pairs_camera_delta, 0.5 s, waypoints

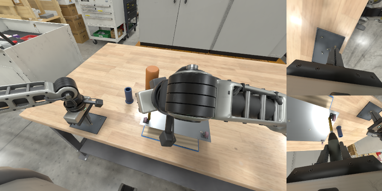R 23 9 366, -20 4 98, -96 21 -20, 34. L -248 123 527, 0 69 72, -17 71 -68, 2. Base. Head 16 46. Camera 507, 0 -70 -72

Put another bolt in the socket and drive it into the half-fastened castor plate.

R: position x=+0 y=+3 z=+3 rotation rx=-0.4 ry=+0.2 rz=+0.1 grip=-34 | L: position x=+0 y=+0 z=+1 rotation rx=-0.1 ry=+0.1 rz=+0.0 grip=+1 | base forward=+0 left=+0 turn_left=+0.0 | head pan=+0.2 tilt=+0.0
